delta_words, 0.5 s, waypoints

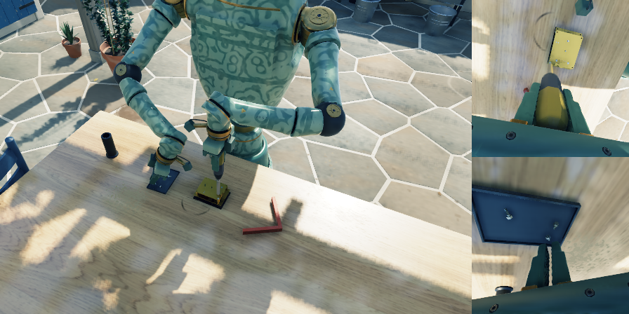R -270 951 785, -44 90 -4, 8 0 -100, 6. L -29 754 693, -1 100 0, 41 0 91, 31. Base. Camera 983, 2 72 69, 100 -3 0

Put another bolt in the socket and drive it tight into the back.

R left 7 down 14 cw 1 open 2 L up 1 close 31 B500500500
